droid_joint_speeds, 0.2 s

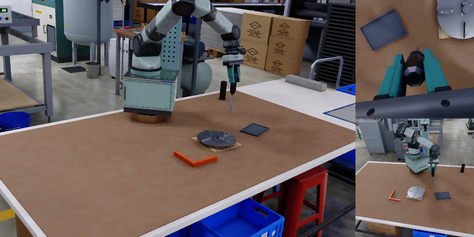R joints -32 47 74 119 -73 62 -78, 74 417 262, 21 19 -96, 68 -73 0, 29. Camera 1976 261 739, -94 -5 -35, -8 99 7

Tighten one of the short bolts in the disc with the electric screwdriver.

[0.46, -0.08, -0.11, 0.08, 0.03, -0.09, 0.24, 1.00]
